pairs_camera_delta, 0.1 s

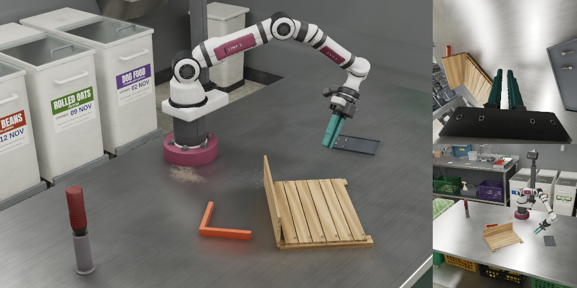R 336 -3 1954, -39 92 -3, 73 32 61, 10. Camera 952, -3 -89 -45

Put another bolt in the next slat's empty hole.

position x=+11 y=-7 z=+13 rotation rx=-1.1 ry=+9.3 rz=-2.8
